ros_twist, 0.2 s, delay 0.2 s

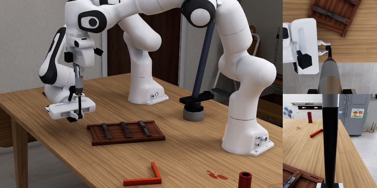R 581 -54 109, 0 99 -17, 100 0 0, 2. L 581 -44 305, -2 0 -100, 0 100 0, 32. Camera 1359 1529 774, -54 -78 -31, -83 56 2

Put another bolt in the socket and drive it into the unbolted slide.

right_twist: {linear: {x: 0.000, y: 0.002, z: 0.000}, angular: {x: 0.00, y: 0.00, z: 0.00}}
right_gripper: {position: 0.015}
left_twist: {linear: {x: 0.000, y: 0.000, z: 0.000}, angular: {x: 0.00, y: 0.00, z: 0.00}}
left_gripper: {position: 0.000}
